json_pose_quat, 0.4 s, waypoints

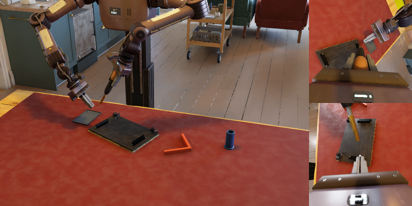R 449 -62 140, 1 64 -77, 99 -13 -9, 2. L 457 70 295, 1 -50 -87, -66 -65 37, 34. Base. Camera 1922 746 1007, -85 -27 -46, -30 95 -1
{"right": {"position": [0.449, -0.062, 0.140], "rotation": [0.254, -0.717, -0.610, -0.222], "gripper": 0.002}, "left": {"position": [0.457, 0.070, 0.295], "rotation": [0.240, 0.903, -0.343, 0.094], "gripper": 0.034}, "base": [0.000, 0.000, 0.000]}

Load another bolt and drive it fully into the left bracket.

{"right": {"position": [0.456, -0.034, 0.140], "rotation": [0.267, -0.655, -0.653, -0.269], "gripper": 0.000}, "left": {"position": [0.457, 0.071, 0.296], "rotation": [0.240, 0.904, -0.342, 0.095], "gripper": 0.000}}
